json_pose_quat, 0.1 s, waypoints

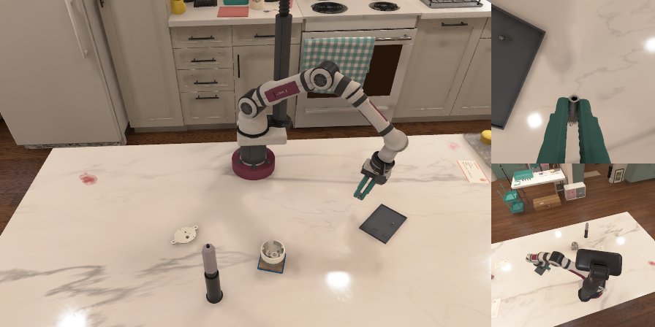R 258 344 77, -8 -25 -97, -41 -88 26, 10. Camera 1133 -48 964, -77 1 -64, 3 100 -2
{"arm": {"position": [0.258, 0.344, 0.077], "rotation": [0.131, 0.968, -0.212, -0.010], "gripper": 0.010}}

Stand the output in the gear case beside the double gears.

{"arm": {"position": [0.310, 0.282, 0.096], "rotation": [0.210, 0.929, -0.212, 0.217], "gripper": 0.000}}
